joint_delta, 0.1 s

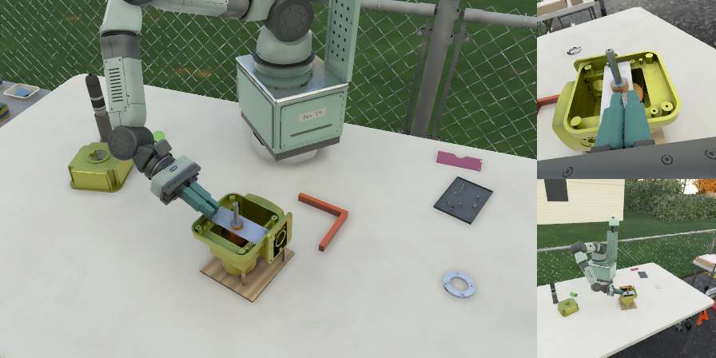R joints 5 68 35 102 47 49 34, 334 320 152, -47 81 -35, 86 50 -1, 6. Camera 514 995 810, -32 -69 -65, -91 42 0

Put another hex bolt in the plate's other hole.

R500501500500500500500494
